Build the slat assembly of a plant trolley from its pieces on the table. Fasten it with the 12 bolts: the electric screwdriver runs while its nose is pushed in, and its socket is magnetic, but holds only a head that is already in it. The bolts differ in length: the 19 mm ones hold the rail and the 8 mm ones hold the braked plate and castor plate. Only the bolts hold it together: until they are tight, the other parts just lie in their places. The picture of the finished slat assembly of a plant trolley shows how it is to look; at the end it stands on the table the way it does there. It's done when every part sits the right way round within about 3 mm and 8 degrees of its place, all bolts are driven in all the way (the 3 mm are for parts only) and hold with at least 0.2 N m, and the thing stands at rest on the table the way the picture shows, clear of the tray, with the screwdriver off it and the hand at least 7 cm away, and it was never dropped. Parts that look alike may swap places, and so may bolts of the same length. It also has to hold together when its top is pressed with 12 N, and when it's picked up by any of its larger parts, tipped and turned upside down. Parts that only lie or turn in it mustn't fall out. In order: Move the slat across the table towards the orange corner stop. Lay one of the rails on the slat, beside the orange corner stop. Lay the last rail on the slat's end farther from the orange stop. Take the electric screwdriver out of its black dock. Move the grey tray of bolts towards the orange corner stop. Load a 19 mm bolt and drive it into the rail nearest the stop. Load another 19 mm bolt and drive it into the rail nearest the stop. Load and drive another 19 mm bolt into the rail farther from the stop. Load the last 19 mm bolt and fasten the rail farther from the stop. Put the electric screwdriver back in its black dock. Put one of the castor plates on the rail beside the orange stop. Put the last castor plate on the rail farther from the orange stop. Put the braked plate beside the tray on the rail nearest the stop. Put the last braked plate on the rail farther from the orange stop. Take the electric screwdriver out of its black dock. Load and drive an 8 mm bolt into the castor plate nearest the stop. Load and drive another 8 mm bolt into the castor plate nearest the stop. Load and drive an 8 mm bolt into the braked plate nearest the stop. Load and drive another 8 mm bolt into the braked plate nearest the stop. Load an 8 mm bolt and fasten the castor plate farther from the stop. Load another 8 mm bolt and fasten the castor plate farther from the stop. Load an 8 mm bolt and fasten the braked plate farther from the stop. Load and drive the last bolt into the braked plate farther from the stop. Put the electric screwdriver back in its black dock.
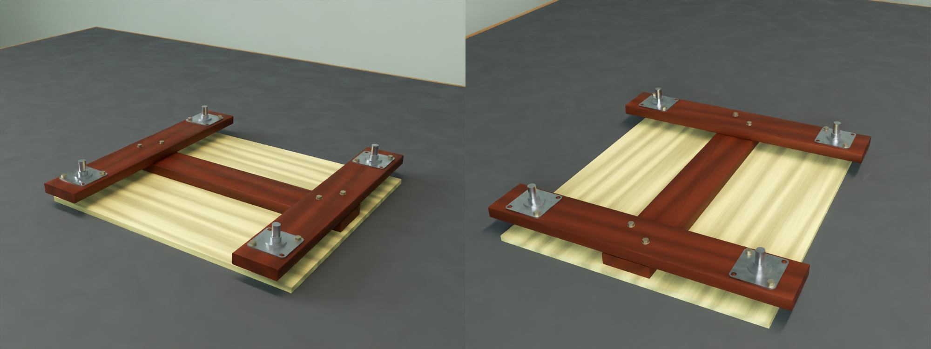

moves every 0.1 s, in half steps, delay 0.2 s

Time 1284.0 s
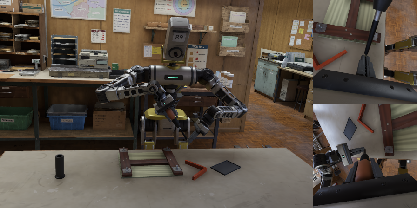C516 R533630635557582507419557488034e434604648 L556663638443582494490500600002e638627692

R510512500
R510512500
R509512501
R508512503
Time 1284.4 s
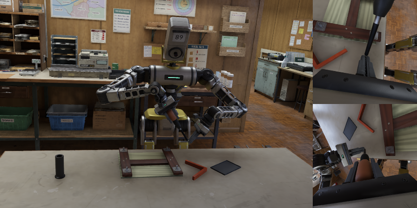C516 R534632635557582507419557488034e435605648 L557664638444583494490500599002e638627692

hold
L491490499498500513500
L488490499497502532500
L487492498495502547500
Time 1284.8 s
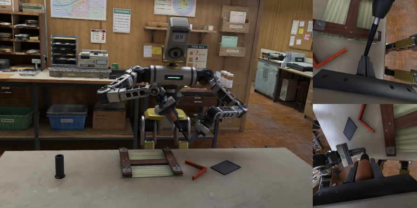C516 R535633635557582506419558488034e435606648 L557664638444582495490500600001e638627692

L488494499494500552500
R504504501 L489492498493498542500
L492492497
R500502500 L493492500497500508500
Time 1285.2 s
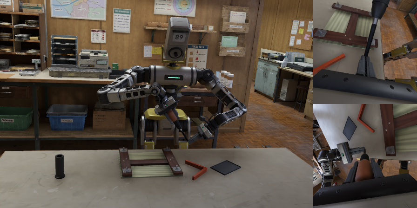C516 R535633635557582507419557488034e436606648 L557665638422563493490499600002e640630700

R496494499
R493492500
R496496499
hold
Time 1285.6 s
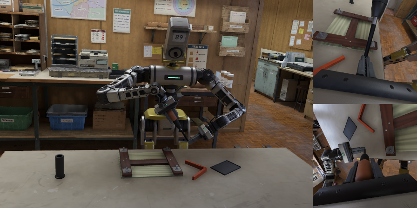C516 R534632635557582507419557488034e435605648 L556664638419558492490500599001e640631702

L498498499
hold
hold
hold
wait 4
